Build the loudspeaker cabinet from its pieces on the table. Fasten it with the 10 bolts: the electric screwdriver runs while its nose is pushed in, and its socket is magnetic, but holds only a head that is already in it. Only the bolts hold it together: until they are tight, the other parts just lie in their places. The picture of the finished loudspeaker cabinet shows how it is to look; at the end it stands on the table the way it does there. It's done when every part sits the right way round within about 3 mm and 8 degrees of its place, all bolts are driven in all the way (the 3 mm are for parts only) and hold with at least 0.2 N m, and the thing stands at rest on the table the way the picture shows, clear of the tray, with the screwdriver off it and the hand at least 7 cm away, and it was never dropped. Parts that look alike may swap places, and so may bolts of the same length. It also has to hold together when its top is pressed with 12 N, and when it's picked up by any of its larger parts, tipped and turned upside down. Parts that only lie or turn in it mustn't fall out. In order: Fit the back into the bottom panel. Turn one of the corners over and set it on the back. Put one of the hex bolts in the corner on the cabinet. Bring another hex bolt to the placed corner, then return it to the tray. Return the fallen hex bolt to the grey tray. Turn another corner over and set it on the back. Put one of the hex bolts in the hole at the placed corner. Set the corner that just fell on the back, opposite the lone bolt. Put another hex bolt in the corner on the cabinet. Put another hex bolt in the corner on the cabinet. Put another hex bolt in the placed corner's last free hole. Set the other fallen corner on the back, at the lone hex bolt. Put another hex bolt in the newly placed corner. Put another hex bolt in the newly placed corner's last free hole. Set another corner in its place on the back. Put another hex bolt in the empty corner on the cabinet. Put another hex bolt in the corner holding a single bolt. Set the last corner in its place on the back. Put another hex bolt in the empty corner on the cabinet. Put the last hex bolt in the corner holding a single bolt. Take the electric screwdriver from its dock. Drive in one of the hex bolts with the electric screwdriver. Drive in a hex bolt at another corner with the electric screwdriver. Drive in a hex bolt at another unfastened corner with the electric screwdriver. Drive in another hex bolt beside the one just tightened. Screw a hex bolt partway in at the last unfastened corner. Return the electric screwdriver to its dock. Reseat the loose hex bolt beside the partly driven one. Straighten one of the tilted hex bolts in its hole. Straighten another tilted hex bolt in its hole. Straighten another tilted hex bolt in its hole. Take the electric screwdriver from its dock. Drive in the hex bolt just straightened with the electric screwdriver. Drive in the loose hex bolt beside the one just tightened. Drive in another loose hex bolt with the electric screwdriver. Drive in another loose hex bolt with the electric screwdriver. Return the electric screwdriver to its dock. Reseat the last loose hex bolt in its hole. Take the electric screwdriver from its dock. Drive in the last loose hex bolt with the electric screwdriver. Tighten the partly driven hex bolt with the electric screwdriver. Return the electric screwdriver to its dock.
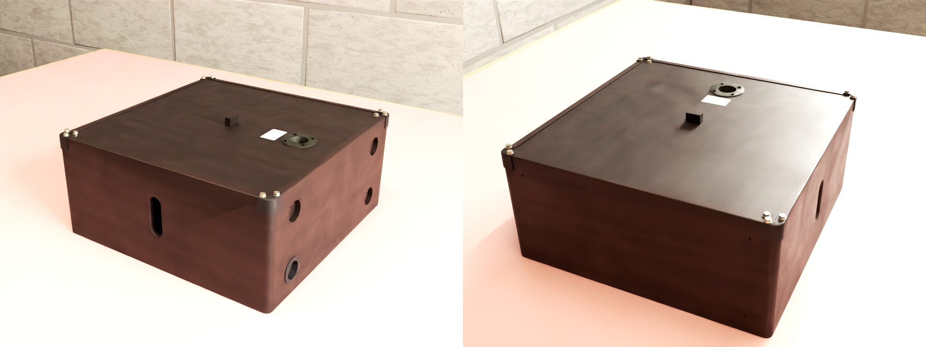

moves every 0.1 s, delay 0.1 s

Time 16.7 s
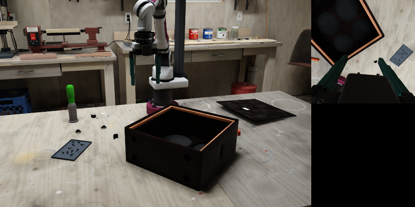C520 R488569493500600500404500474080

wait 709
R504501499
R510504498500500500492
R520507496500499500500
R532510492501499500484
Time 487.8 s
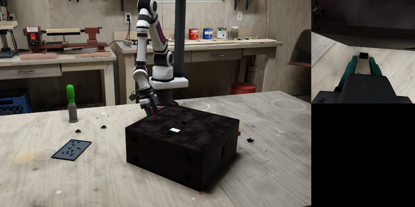C520 R499631529529594484442504419031

R500503500
R501505499500501500500
R502508498
R503510498500501500500
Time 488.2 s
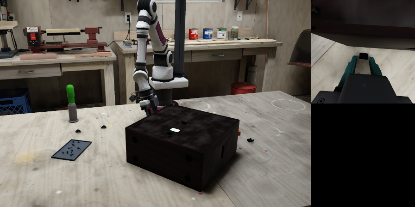C520 R499633529529594484441504419031

R502508499
R501505499
R501503500
R500502500
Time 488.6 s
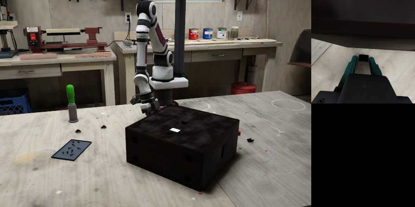C520 R500636528529594484441505420031

hold
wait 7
R500501499
hold
hold
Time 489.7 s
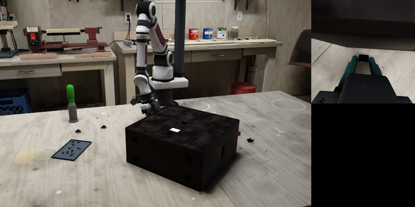C520 R500636528529594484441505420031

hold
hold
hold
R500500500500500500469
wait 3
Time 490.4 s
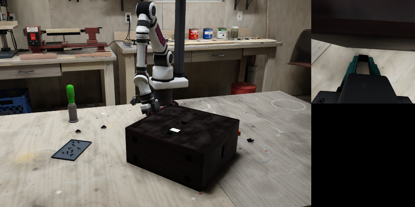C520 R500636528529594484441504420024

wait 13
R500499500
R499496500
R499491499501501500500
R500486499
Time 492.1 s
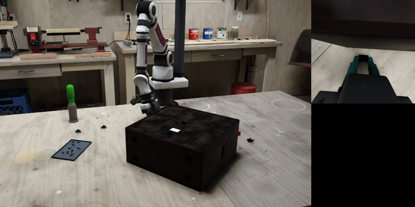C520 R500636528529594484441504420023

R499485499502503498500
R496486499506508495500
R493489498511515492500
R490494496516521489500
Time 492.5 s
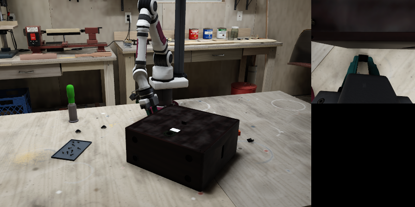C520 R499629527531594486436510424023

R487498495521525487500
R485499495523528487500
R484500495524528488500
R483500496526527489500
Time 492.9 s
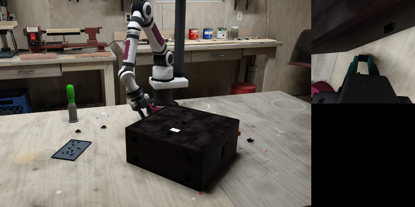C520 R494628525545589499419541458023

R483500496527527489500
R483501495527526489500
R483503494528525490500
R483504495529524491500
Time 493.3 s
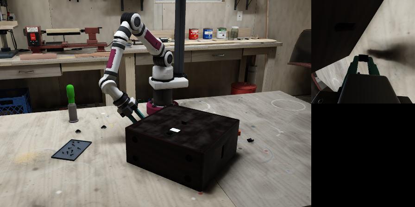C520 R486628523562578512421561513023

R483505496530523491500
R482505496531522491500
R481506496532520491500
R481506496533518492500
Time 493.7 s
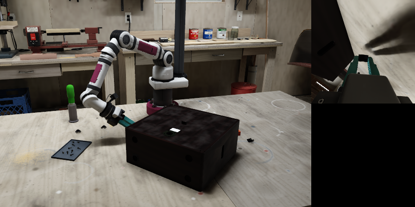C520 R478629521577561520443552564023

R481506496533516492500
R482505497531514493500
R485504498526511494500
R490502498518508495500
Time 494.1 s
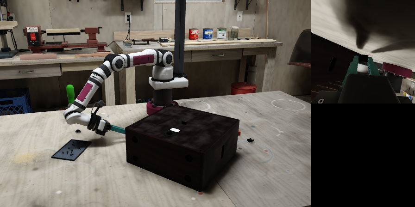C520 R469632520588540525466517592023

R495502498510505497500
R498501498
hold
R500500500500500500500
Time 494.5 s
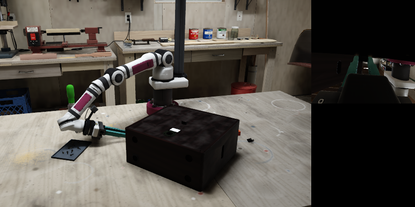C520 R466632519592531525474501596023

hold
hold
hold
R501501500
R501502500
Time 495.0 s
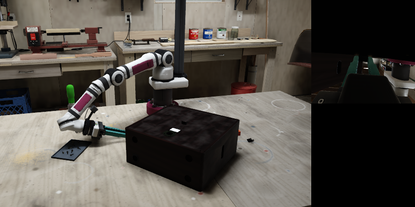C520 R466633519592531525474501596023

R501503499
R500503500
R500503500
R500503499
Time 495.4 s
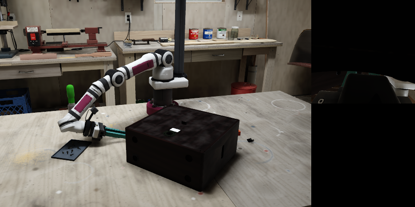C520 R467634519592531525474501596023

hold
R500501500500500500514
R500500500500500500509
hold
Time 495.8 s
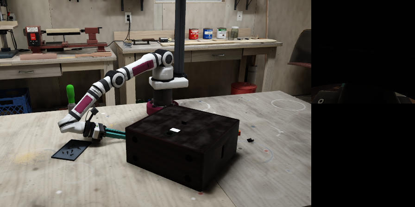C520 R467634519592531525474501596023

hold
hold
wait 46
R500498500
R501494500
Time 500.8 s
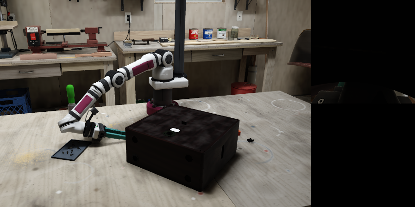C520 R467634519592531525474501596032

R502489500
R503486500500500501500
R502486500498500507500
R502489501496500514500
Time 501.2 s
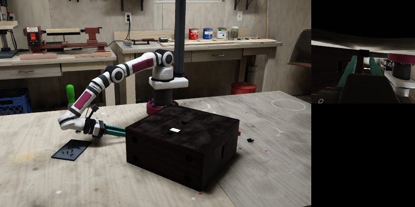C520 R468630519592532525474501597032

R500495500494500524500
R498500499493501531500
R496501498492501534500
R495501498492501531500
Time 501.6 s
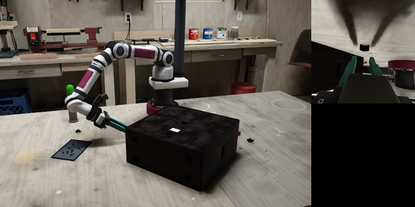C520 R468628519577561520474500597032

R496500498494500523500
R496499499497500515500
R498500500499500507500
hold
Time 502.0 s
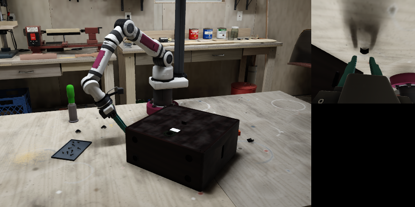C520 R466628518551585513476500597032

R500500500
hold
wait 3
R500501500
R501503500
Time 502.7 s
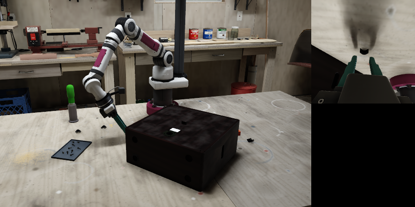C520 R466629518549586513475500597032

R502506500500499501500
R503509501
R503510501
R502508501
